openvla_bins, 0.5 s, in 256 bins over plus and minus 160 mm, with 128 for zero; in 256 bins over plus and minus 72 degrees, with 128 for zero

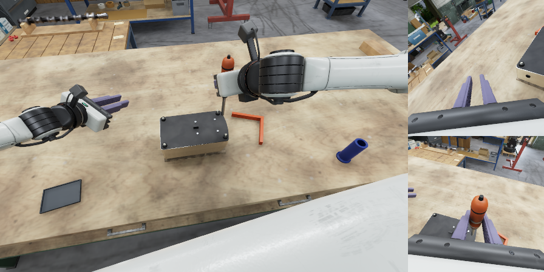R 59 -153 530, -23 -23 94, 95 -24 17, 32. L -288 -121 639, 29 -36 89, 81 59 -3, 22. Base. Head -16 55. Camera 1355, 0 -58 -82

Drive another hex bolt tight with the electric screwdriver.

137 166 102 130 139 145 0 128 128 128 128 128 128 44 128 128 128 128 128
